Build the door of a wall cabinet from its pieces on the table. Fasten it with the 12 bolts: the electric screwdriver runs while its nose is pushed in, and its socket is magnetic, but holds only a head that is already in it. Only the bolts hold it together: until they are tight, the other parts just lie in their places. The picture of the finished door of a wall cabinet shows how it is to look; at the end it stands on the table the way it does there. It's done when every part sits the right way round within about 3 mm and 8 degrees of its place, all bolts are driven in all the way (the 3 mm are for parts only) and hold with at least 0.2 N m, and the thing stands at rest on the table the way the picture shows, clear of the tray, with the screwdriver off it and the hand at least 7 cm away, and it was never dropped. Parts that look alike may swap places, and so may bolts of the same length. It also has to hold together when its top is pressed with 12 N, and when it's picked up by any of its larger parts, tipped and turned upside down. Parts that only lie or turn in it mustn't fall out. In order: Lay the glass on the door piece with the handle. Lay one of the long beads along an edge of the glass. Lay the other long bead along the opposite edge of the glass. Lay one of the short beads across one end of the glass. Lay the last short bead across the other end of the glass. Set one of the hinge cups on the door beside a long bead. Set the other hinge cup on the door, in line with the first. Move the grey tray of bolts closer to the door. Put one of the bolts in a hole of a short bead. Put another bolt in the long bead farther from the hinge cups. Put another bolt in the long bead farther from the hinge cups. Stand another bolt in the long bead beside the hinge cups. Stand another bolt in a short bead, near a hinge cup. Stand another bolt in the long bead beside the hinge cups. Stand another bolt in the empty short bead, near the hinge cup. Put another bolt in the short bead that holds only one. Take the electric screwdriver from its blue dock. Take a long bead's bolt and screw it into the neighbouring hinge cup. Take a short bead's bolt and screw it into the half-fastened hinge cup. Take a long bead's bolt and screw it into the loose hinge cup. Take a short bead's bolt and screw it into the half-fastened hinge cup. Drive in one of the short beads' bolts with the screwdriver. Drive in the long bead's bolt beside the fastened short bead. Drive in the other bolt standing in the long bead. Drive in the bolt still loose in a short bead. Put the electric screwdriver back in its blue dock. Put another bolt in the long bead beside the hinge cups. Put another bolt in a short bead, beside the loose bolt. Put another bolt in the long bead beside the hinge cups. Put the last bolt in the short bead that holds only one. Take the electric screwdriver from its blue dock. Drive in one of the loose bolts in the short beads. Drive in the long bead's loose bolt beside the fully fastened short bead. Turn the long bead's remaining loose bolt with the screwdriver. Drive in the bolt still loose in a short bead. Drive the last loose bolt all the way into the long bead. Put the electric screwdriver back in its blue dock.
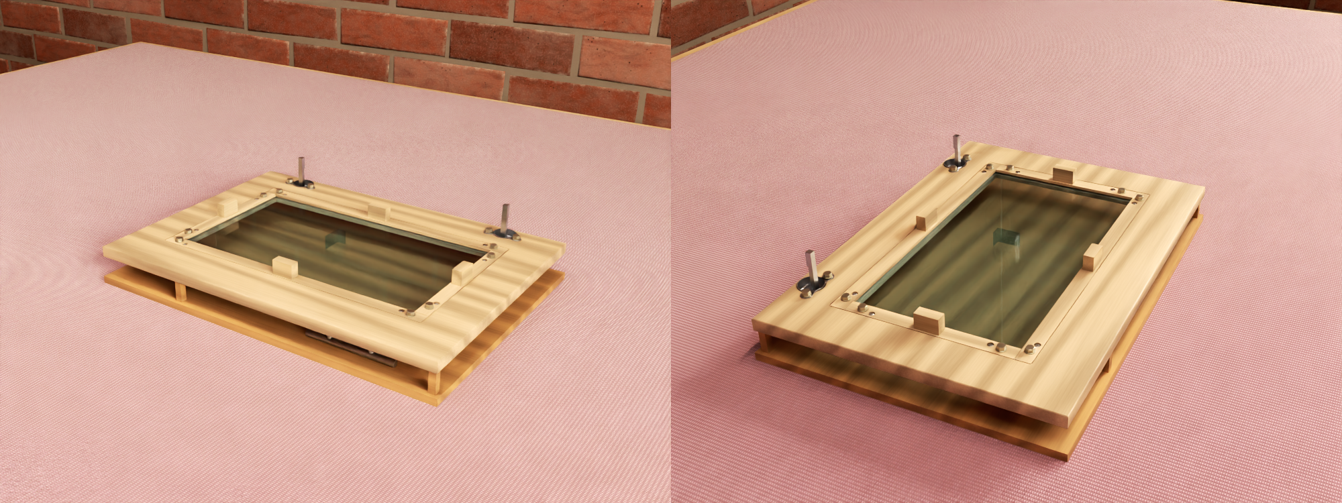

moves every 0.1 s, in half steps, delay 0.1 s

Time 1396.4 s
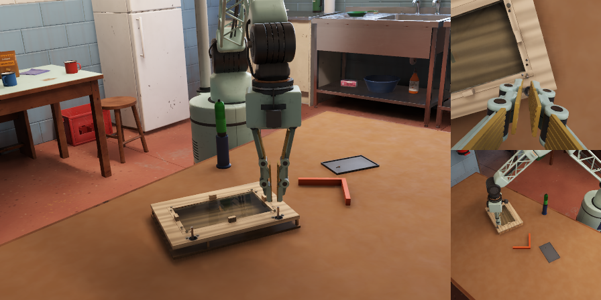C520 R524618498500600496600499493011e514468600

R526484532503482516500
R531490541504478520500
R535494548505474524500
R538496551507472525500
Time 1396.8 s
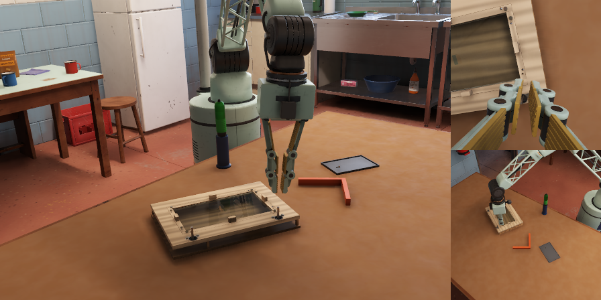C520 R528615504491600496599509505011e521464605

R538494551509472524500
R538496551509474524500
R538500551511474524500
R540502551513474523500
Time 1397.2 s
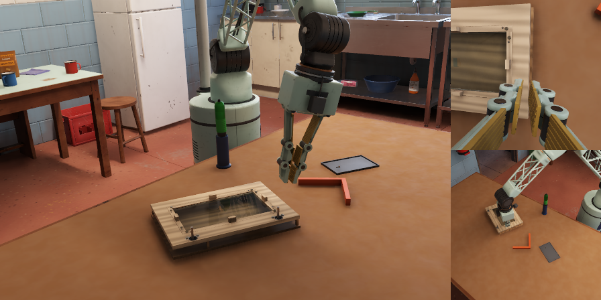C520 R537614517473596497592526528011e536461611

R537502549513474523500
R538500551515476523500
R537502554516476525500
R536504552517476524500
